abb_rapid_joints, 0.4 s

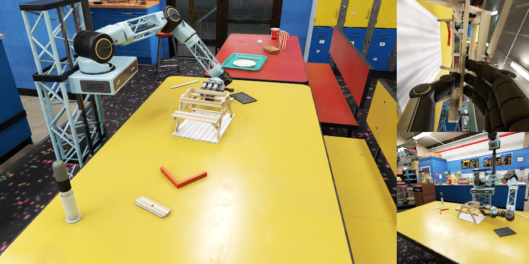R joints -63 81 -39 85 -19 94 139, 566 154 107, -22 -97 4, 1 4 100, 3, tips 0 -15 176, 30 11 178, 0 11 178, -30 10 178. Torso joints 505. Base. Camera 729 -1325 729, -13 86 -49, 99 14 -1
MoveAbsJ [-62.9,80.5,-38.6,85.3,-18.6,94.4,138.8], vmax, fine, tool0;
g_MoveTo 2.5;
Set_thumb [0.0,-15.2,175.9];
Set_index [30.3,11.0,178.2];
Set_middle [0.0,10.6,178.4];
Set_ring [-30.3,10.4,178.3];
Set_torso [505.3];
Set_base [0.0,0.0,0.0];

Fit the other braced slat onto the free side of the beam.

g_MoveTo 7.1;
Set_thumb [0.0,-18.7,176.0];
Set_index [30.3,14.1,178.1];
Set_middle [0.0,13.8,178.3];
Set_ring [-30.3,13.6,178.4];
